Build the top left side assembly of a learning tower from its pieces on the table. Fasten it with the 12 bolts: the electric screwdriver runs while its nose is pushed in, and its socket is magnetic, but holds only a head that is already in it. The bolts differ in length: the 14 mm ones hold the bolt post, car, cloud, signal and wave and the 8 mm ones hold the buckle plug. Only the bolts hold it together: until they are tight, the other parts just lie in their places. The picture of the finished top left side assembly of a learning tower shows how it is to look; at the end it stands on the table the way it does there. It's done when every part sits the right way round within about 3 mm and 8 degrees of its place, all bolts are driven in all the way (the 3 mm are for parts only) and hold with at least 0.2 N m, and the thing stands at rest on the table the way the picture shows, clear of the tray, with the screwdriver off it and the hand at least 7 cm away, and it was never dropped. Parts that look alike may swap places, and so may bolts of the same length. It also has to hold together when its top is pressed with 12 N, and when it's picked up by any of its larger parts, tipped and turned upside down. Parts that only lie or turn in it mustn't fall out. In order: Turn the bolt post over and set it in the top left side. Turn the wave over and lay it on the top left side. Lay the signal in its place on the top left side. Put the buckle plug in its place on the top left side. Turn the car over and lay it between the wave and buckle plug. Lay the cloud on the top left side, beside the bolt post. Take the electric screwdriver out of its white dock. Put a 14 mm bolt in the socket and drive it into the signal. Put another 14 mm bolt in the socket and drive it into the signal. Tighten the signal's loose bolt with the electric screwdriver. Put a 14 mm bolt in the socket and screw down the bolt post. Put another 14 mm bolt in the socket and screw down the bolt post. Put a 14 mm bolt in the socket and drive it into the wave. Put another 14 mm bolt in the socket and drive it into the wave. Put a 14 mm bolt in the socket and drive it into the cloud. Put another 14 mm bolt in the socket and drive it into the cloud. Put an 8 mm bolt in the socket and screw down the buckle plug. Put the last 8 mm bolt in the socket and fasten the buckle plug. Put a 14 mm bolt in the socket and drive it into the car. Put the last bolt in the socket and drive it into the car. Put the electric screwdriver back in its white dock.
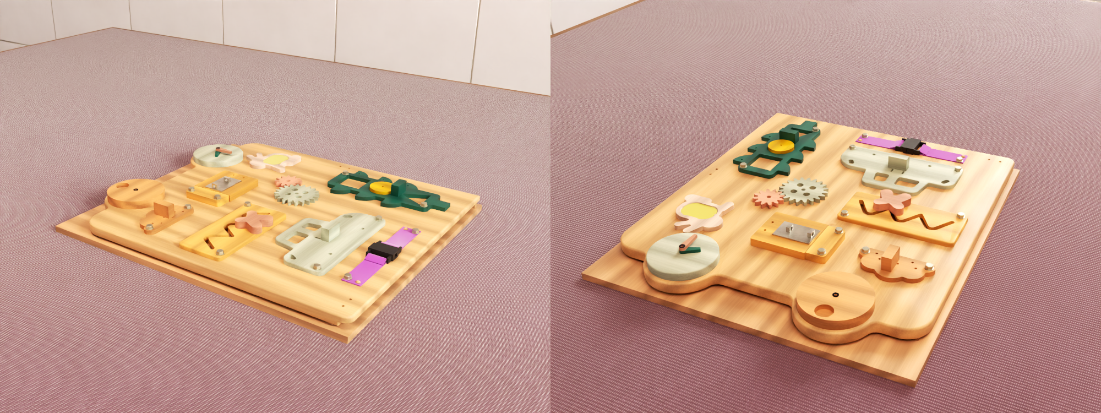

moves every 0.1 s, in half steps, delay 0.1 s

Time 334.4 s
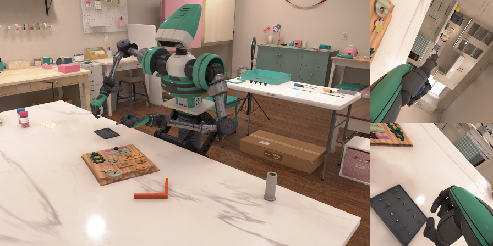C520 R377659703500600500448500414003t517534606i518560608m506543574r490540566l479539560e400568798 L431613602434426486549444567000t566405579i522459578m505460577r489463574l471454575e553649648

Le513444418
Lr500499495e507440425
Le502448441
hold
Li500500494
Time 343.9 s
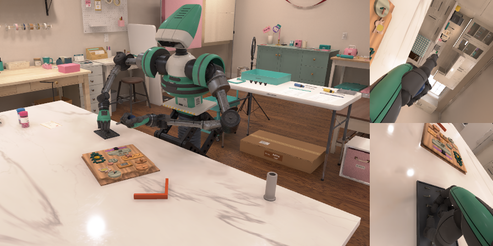C520 R387681699502600495523494403003t517534606i518560608m506543574r490540566l479539560e395590794 L431613602434427486549444567000t566405579i521460577m505461577r489464574l471455575e556634627

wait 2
R500502500
hold
R500504500
hold
Rt500504501i500496500
Ri500495500
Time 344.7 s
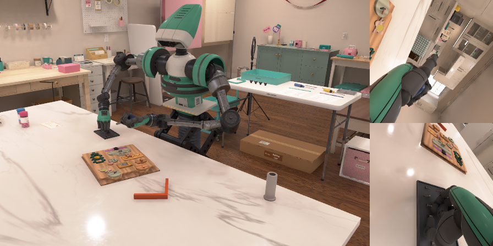C520 R387681699502600495523495403002t517534606i518560608m506543574r490540566l479539560e395590794 L431613602434427486549444567000t566405579i521460577m505461577r489464574l471455575e556634627

hold
R501506502i501495500
Rt500501500i501495500
hold
R500504500t500498500i499500500
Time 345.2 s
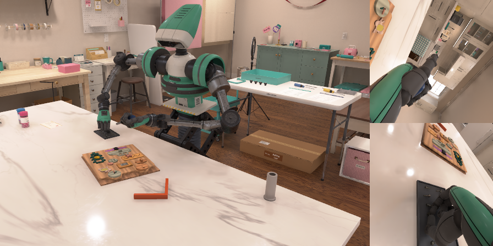C520 R387681699501600495523494403000t517539606i519553607m506543574r490540566l479539560e395590794 L431613602434427486549444567000t566405579i521460577m505461577r489464574l471455575e556634627

Rt500501499i500499499m500500499r500500499l500500499
Rt500502499i500498499m500500497r500500497l500500497
hold
Rm500500497r500500497l501500497
Rm500500497r500500497l501501498
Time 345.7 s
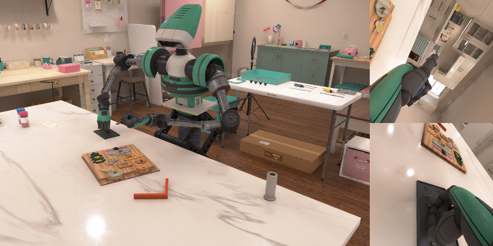C520 R387681699502600495523494403000t517538605i519552607m507543572r490540563l479539557e395590794 L431613602434427486549444567000t566405579i521460577m505461577r489464574l471455575e556634627

Rm500500497l500501498
Rm500500497r500501497l500501498
R501502502m500500497
Rl500501498
R501500502t501503499m500501498r500501499 L500498500
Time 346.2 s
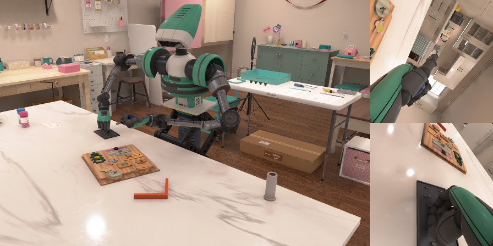C520 R387681699502600495523494403000t517538605i519552607m507543567r490541559l479540554e395590794 L431613602434427486549444567000t566405579i521460577m505461577r489464574l471455575e556634627

hold
R500496500
R500494500
R500486500i500497499
R501480502
